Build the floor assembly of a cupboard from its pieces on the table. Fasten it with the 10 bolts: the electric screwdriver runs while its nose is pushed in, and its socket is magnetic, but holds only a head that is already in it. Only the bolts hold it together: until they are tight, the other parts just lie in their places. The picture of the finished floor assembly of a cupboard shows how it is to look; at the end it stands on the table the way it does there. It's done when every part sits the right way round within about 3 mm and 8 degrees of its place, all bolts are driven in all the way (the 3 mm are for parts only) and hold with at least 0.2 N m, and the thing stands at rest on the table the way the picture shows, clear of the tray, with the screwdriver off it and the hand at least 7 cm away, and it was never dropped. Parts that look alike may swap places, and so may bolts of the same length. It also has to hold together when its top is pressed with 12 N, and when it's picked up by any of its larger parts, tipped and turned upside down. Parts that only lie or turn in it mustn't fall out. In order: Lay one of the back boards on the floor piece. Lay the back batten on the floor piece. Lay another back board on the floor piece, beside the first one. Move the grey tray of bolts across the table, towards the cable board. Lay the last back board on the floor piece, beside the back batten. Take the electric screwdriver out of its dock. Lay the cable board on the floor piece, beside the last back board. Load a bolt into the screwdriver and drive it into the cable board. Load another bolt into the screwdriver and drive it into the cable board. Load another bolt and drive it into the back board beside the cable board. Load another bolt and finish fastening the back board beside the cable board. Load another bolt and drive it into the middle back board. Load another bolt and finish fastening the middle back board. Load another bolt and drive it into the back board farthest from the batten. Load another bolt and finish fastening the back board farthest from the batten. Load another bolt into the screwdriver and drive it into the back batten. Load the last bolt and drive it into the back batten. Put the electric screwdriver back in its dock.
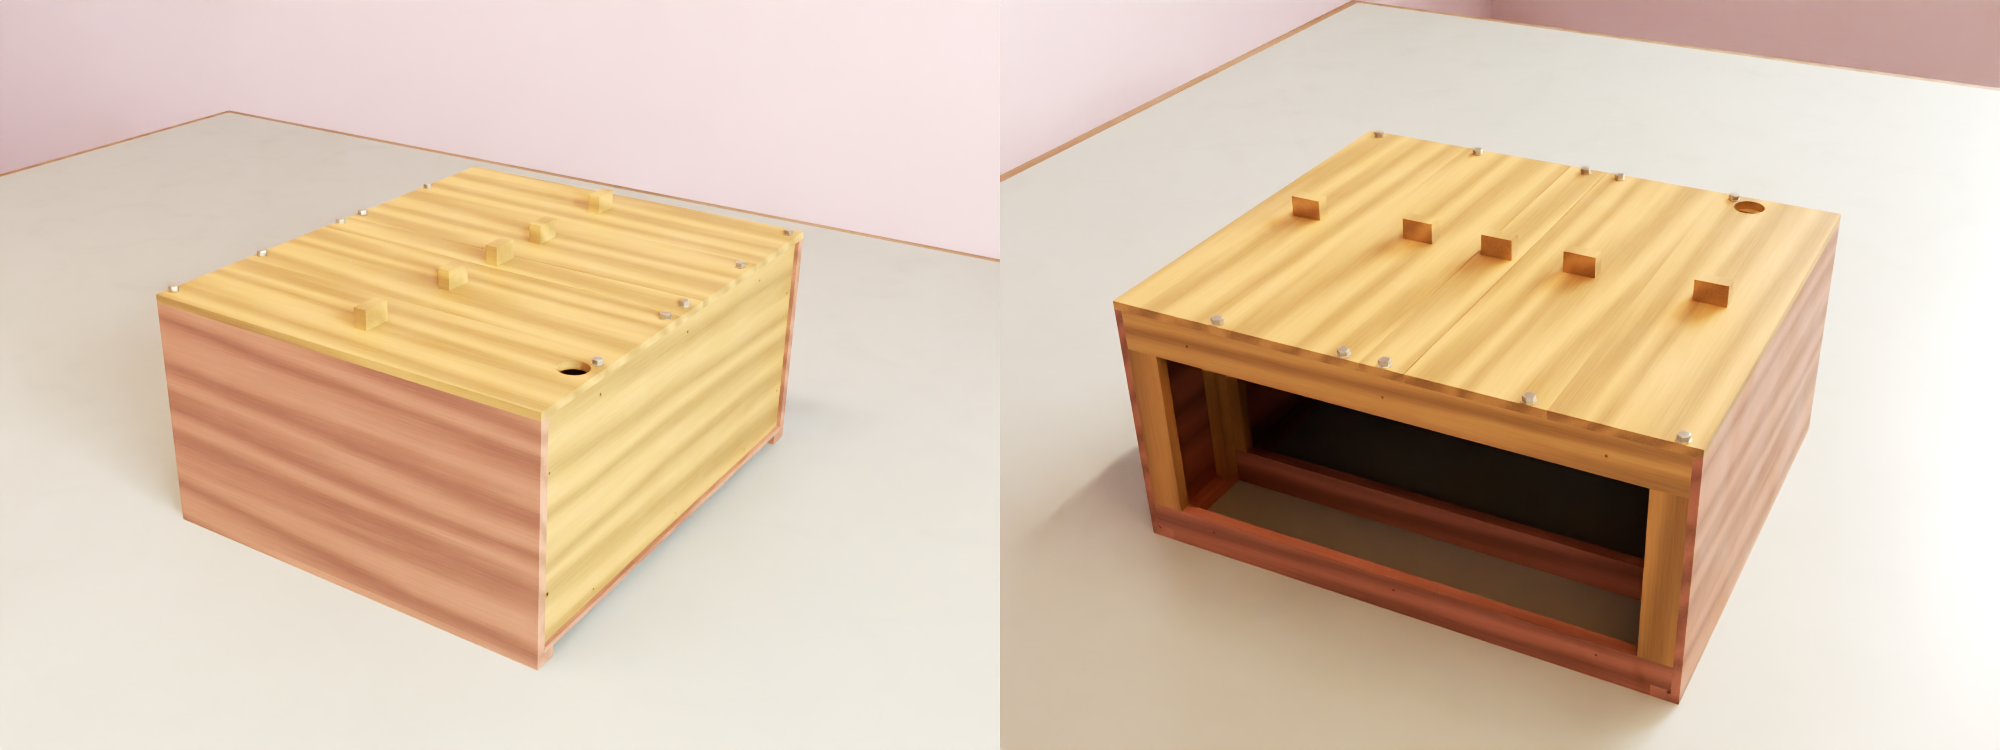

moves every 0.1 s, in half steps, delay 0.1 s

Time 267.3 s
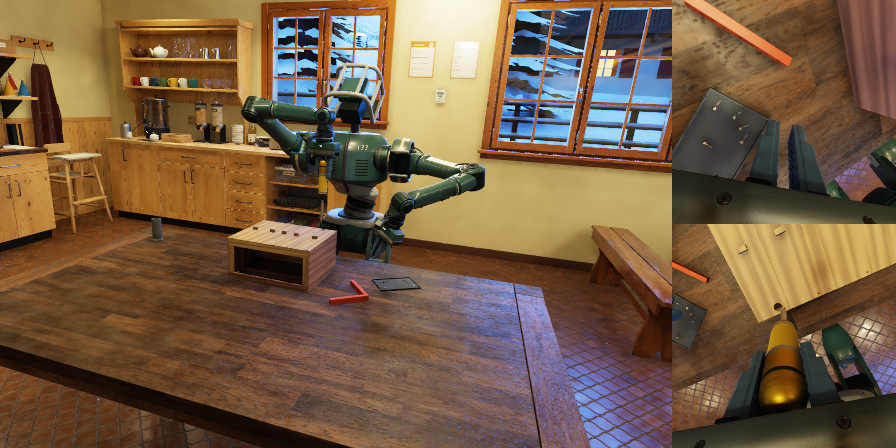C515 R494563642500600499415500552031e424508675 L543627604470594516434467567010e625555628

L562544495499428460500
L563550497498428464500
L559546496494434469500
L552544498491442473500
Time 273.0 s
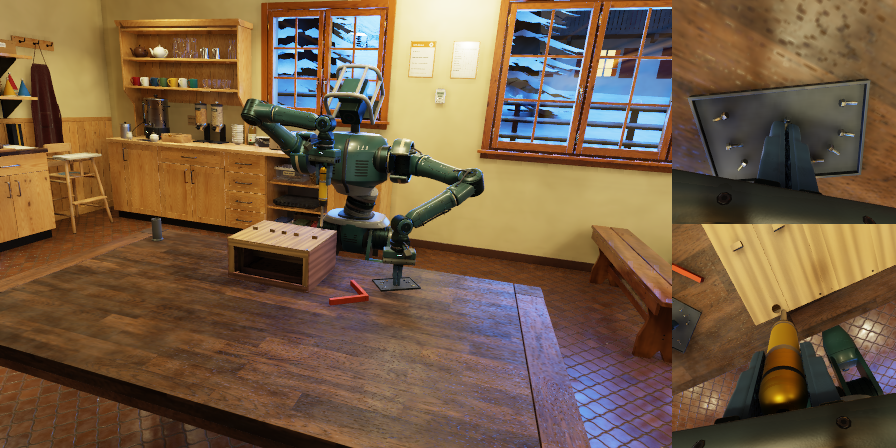C515 R494569642500600499415500552031e423509673 L561649602499600499400499506002e623559627

R495498496
R500500494 L500496500
R504500495 L500484500
R504500499 L501472498
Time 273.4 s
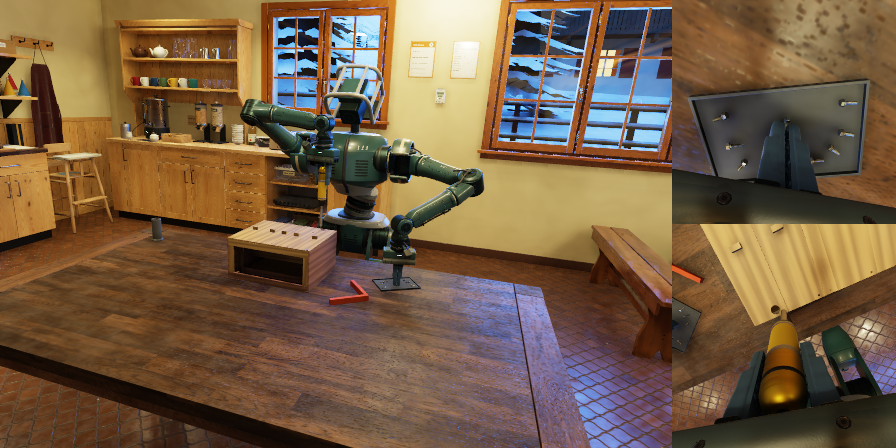C515 R494569641500600499415500552031e424510673 L561649602499600499400499506002e624559628

R501502502 L500470500
L500478500
R499502502
hold
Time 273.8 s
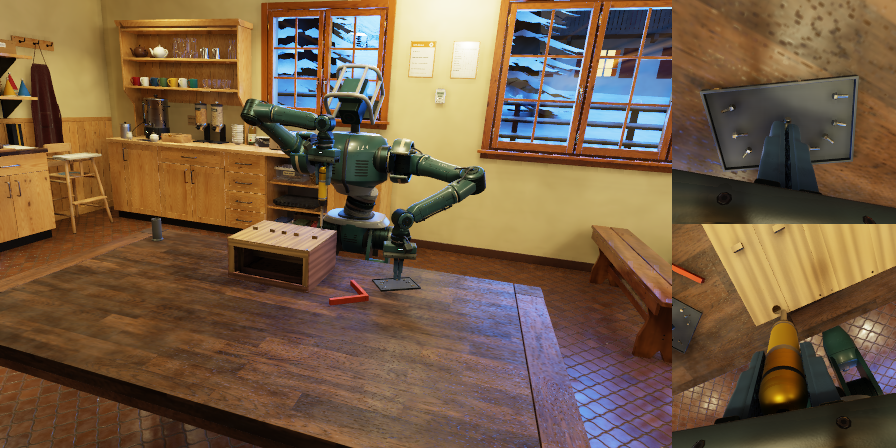C515 R494569642500600499415500552031e424509673 L561643602498600499400499506002e625557628

L500500500
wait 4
R500502500
R498500499
R498498499
R502498501
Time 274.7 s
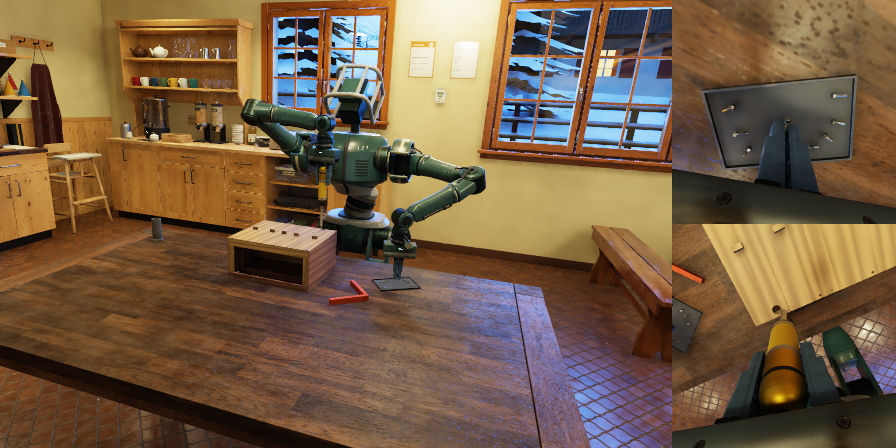C515 R494569642500600499415501552031e423510673 L561643602499600499400499506002e625557628

R506498502
R503498503
R498498506
R495498503
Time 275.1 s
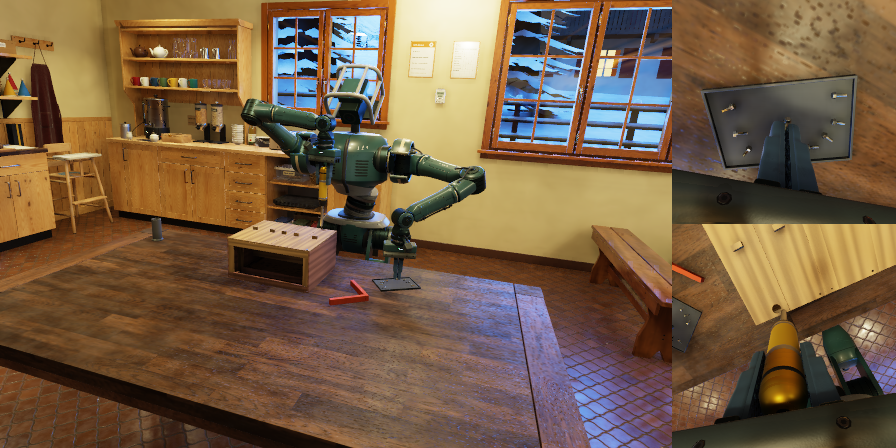C515 R494569642500600499415500552031e424509673 L561643602499600499400499506002e625557628

R494498498
R498498493502500501500
R504498493
R507500498
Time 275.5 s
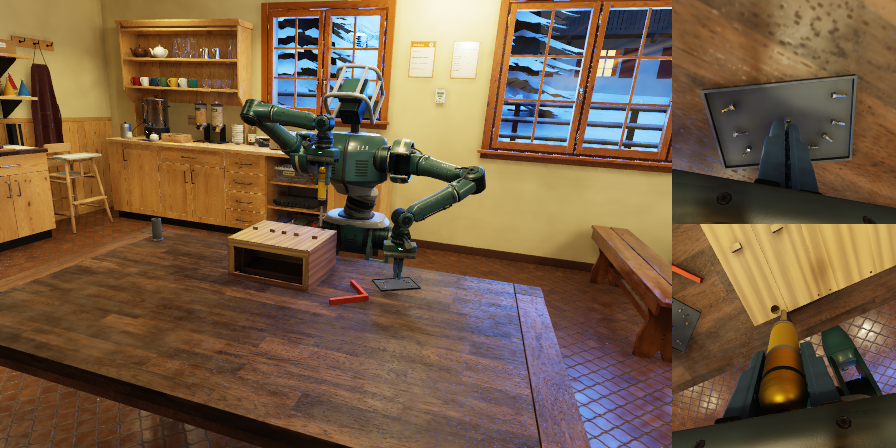C515 R494569641500600500415500552031e424510673 L561643602499600499400499506002e625557628

R505500504
R501500504
R497502503
hold
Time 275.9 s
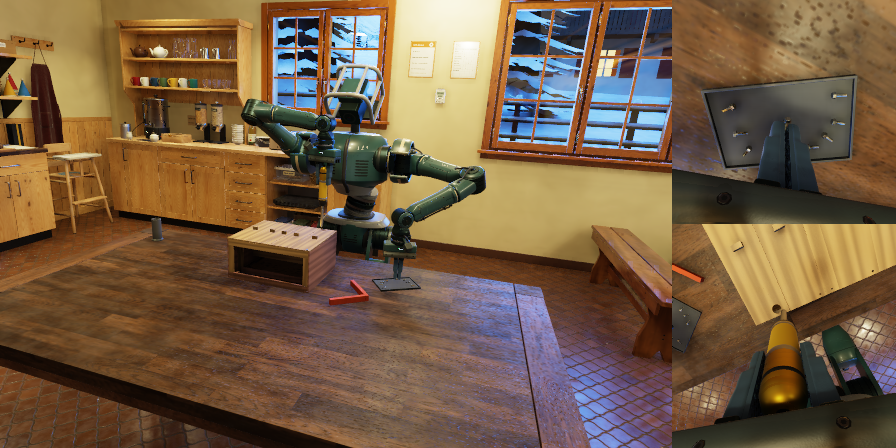C515 R494569642500600499415500552031e424510673 L561643602499600499400499506002e625557628

hold
hold
hold
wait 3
R499500502
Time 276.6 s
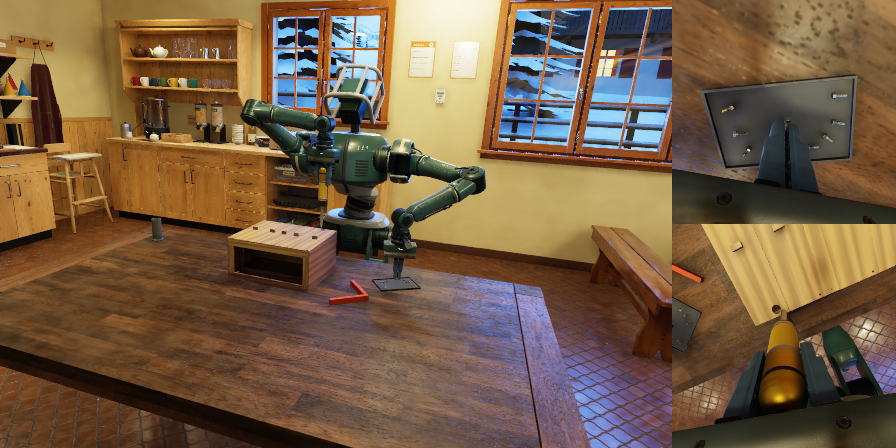C515 R494569642500600499415500552031e423510673 L561643602499600499400499506002e625557628

R500504500
R500508500
R500508500
R499506502
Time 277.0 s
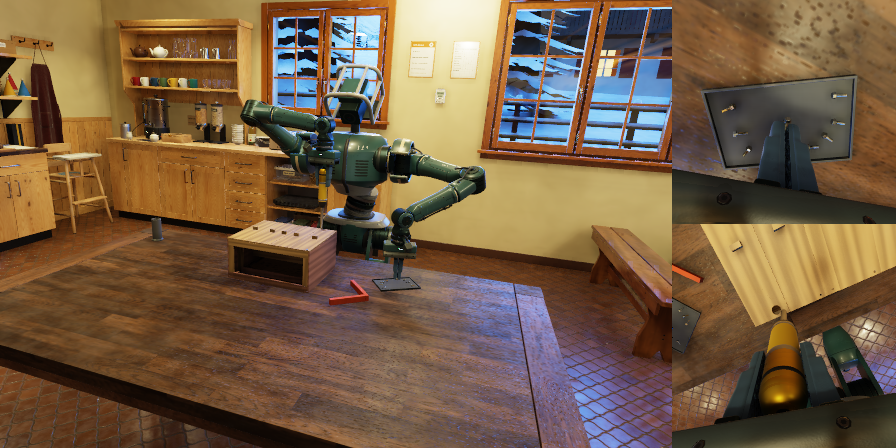C515 R494570642500600499415501552031e423510673 L561643602499600499400499506002e625557628

R499506504
R499508504
R498508501
R500508500
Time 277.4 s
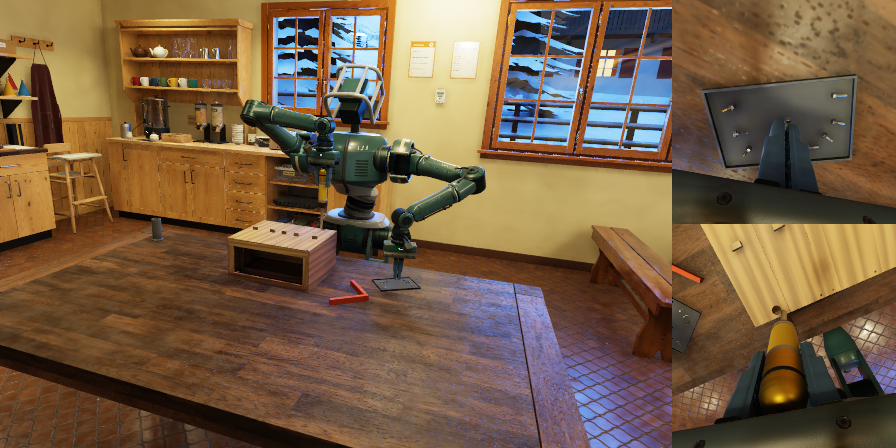C515 R494571642500600499415501552031e423510673 L561643602499600499400499506002e625557628

hold
R499508502
R499508502
hold
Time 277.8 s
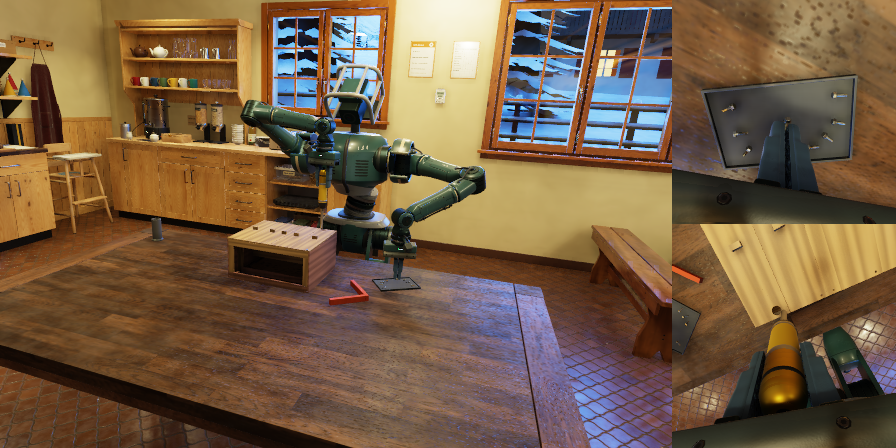C515 R494571642500600499415501552031e423510672 L561643602499600499400499506002e625557628

R499508502
R498508501
hold
hold
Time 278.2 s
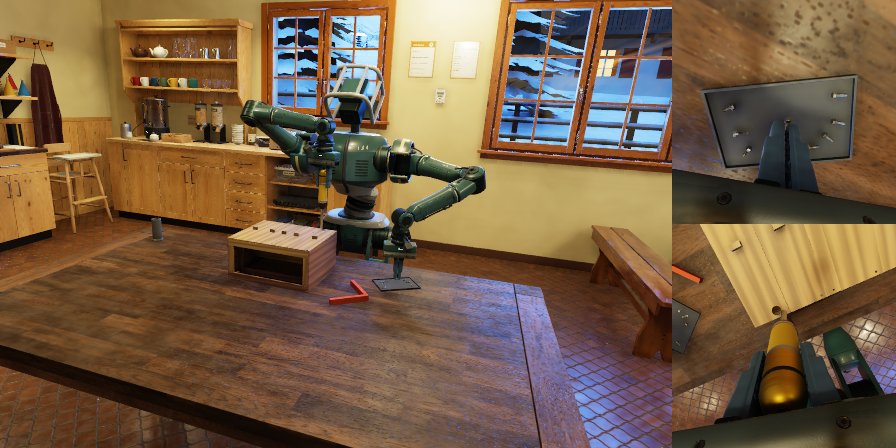C515 R494571642500600499415501552031e423511673 L561643602499600499400499506002e625557628

R500508500
hold
R498508501
R498508501
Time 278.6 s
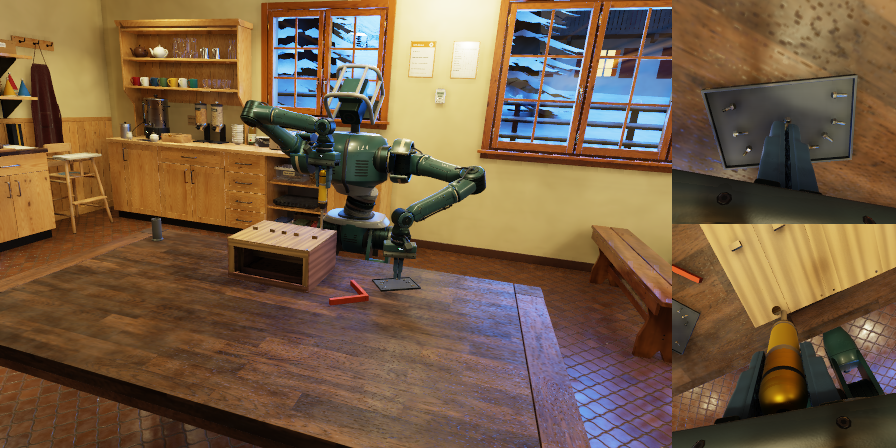C515 R494572642500600499415501552031e423511672 L561643602498600499400499506002e625557628

hold
hold
R499510502
hold
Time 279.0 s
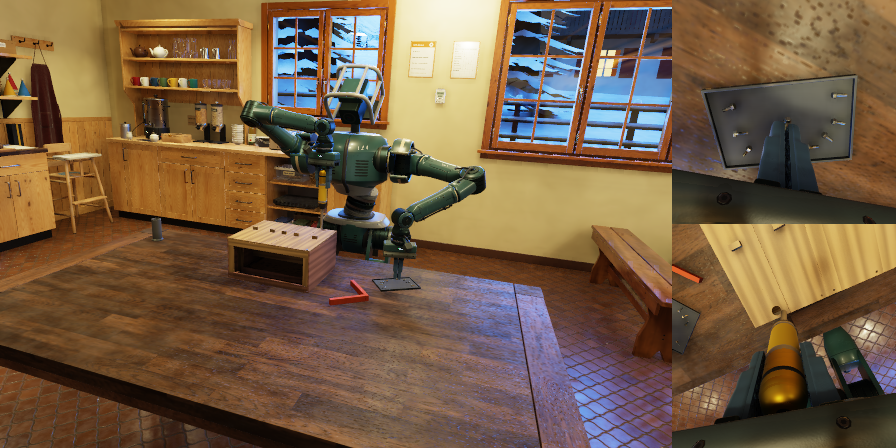C515 R494572642500600499415501552031e423511672 L561643602499600499400499506002e625557628

hold
hold
hold
hold
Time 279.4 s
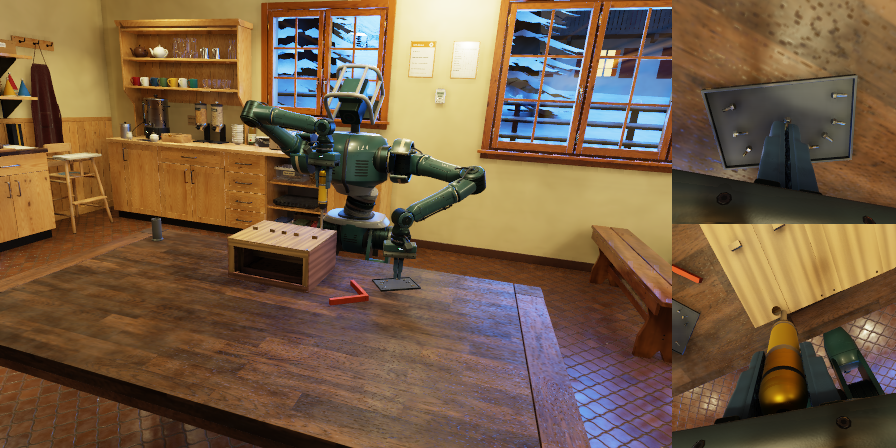C515 R494572642500600499415501552031e423511672 L561643602499600499400499506002e625557628

hold
hold
R499510502
hold
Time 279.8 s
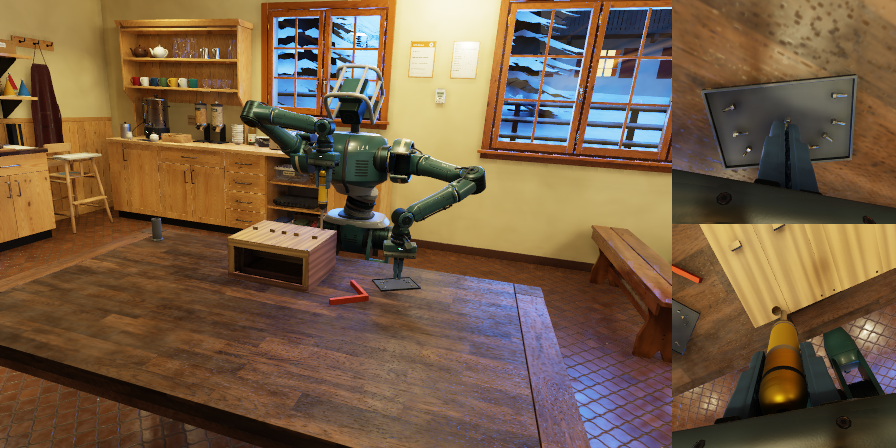C515 R494572642500600499415501552031e423511672 L561643602499600499400499506002e625557628

hold
hold
hold
hold
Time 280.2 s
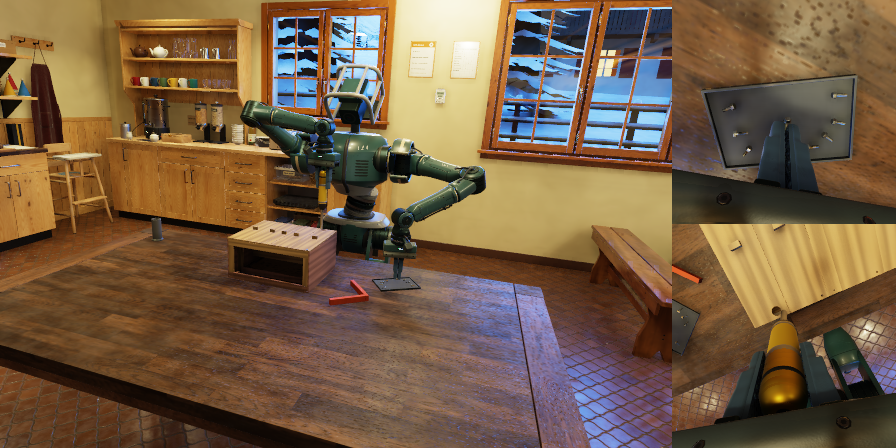C515 R494572642500600499415501552031e423511672 L561643602499600499400499506002e625557628

hold
hold
hold
hold
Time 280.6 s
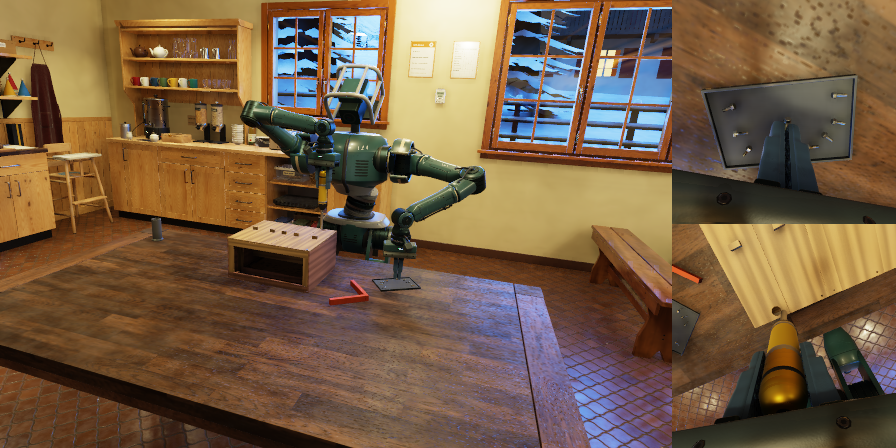C515 R494572642500600499415501552031e423511672 L561643602499600499400499506002e625557628

hold
hold
hold
hold
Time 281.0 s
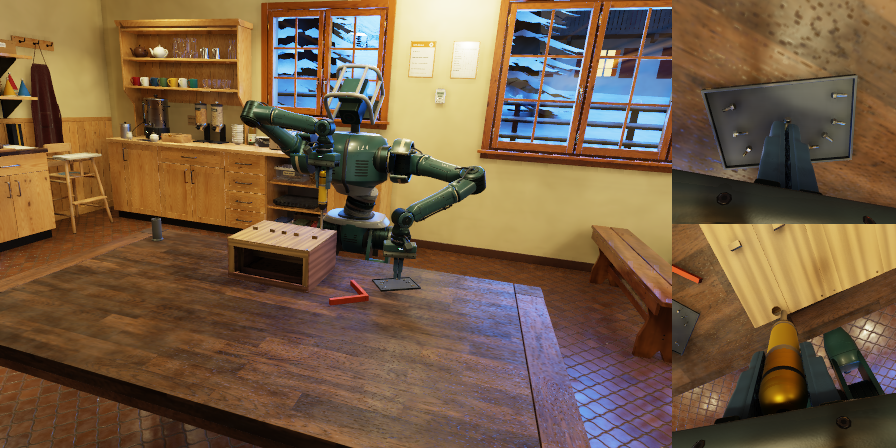C515 R494572642500600499414501551031e423511672 L561643602499600499400499506002e625557628

hold
hold
hold
R498502499
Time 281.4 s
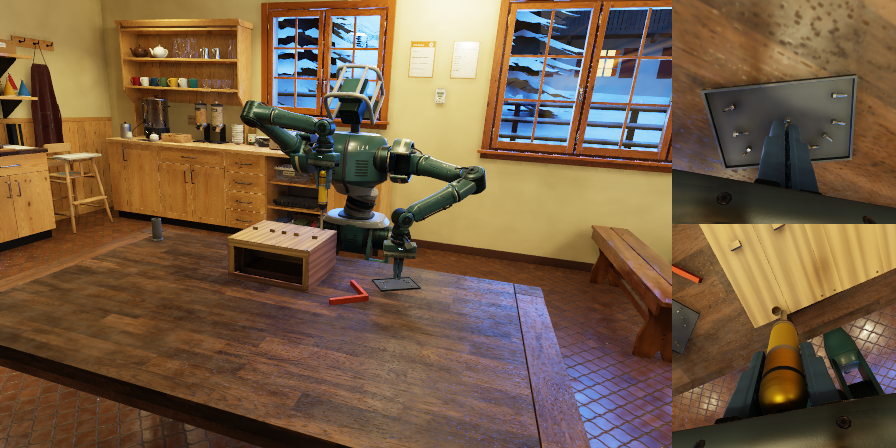C515 R494572642500600499415501552031e423511672 L561643602499600499400499506002e625557628

R498498499
R499496502
R499498502
hold
